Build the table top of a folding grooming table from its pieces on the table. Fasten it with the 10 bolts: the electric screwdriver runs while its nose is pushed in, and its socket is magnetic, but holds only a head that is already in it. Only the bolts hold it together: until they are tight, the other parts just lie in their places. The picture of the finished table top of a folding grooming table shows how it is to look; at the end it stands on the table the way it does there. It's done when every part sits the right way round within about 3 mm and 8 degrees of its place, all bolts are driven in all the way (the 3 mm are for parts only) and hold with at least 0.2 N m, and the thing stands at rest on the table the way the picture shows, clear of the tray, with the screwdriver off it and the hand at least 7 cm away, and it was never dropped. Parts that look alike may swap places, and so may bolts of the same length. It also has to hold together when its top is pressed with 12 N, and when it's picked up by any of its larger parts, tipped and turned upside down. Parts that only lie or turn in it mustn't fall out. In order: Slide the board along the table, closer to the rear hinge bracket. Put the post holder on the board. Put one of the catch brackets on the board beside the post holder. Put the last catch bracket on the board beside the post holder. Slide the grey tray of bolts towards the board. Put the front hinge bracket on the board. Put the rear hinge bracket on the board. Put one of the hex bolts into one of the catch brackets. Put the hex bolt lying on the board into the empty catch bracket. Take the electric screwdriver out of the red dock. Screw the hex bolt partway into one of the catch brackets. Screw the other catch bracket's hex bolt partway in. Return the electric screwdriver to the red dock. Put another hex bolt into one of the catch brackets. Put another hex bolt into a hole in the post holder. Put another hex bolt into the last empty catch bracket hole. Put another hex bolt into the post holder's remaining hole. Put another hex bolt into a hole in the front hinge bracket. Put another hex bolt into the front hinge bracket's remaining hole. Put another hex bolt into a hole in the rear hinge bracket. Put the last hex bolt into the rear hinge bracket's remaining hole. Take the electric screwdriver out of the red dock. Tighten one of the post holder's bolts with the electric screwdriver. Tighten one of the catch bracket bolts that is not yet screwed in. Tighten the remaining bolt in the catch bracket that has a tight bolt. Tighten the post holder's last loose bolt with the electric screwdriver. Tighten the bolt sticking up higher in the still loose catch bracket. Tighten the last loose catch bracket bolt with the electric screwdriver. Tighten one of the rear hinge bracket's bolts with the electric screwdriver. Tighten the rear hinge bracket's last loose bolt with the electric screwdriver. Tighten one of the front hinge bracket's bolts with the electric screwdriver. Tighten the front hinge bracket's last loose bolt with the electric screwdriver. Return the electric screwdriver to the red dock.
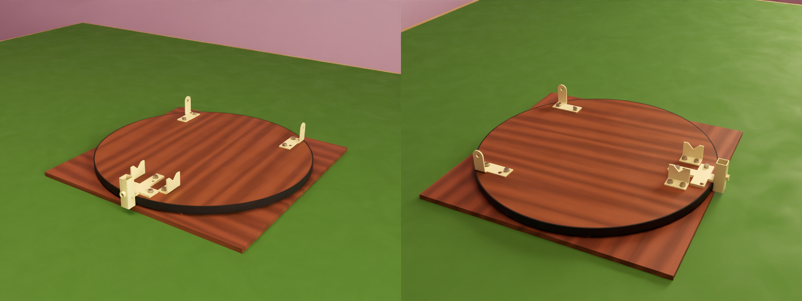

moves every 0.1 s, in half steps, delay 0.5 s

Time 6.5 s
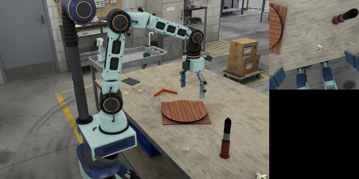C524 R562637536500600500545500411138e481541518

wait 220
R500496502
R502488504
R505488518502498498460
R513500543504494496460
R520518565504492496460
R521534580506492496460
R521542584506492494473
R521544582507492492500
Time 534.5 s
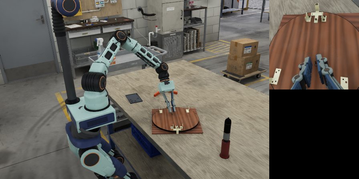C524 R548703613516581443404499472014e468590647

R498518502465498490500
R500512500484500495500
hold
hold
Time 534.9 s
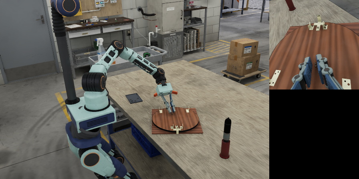C524 R547705615523557421404499471014e462608657

hold
hold
hold
hold
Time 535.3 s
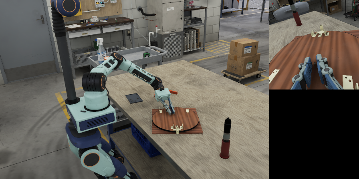C524 R547708615527537411405499470014e458630660

hold
hold
hold
hold
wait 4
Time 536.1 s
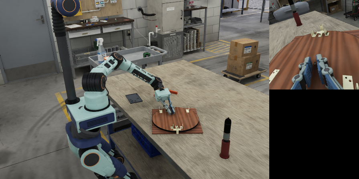C524 R547708615527537411405499470014e458630660

hold
hold
hold
hold
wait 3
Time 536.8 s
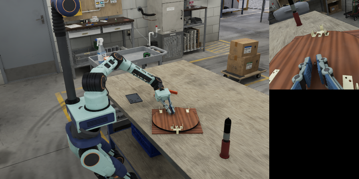C524 R547708615527537411405499470014e458630660

hold
hold
hold
hold
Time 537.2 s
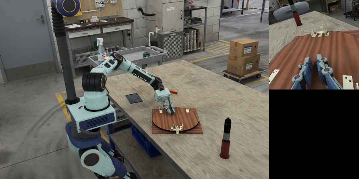C524 R547708615527537411405499470014e458630660

hold
hold
hold
R500500500500500500486
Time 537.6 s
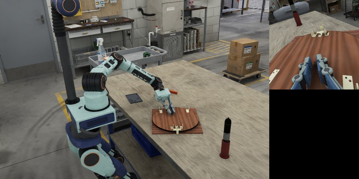C524 R547708615527537411405499470014e458630660

hold
hold
hold
hold
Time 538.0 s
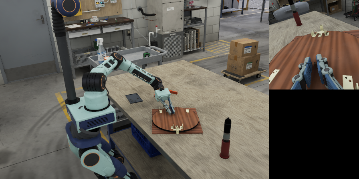C524 R547708615527537411405499470014e458630660

hold
hold
hold
hold
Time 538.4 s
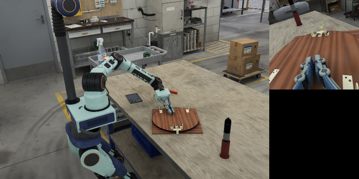C524 R547708615527537411405499470006e458630660

hold
hold
hold
hold
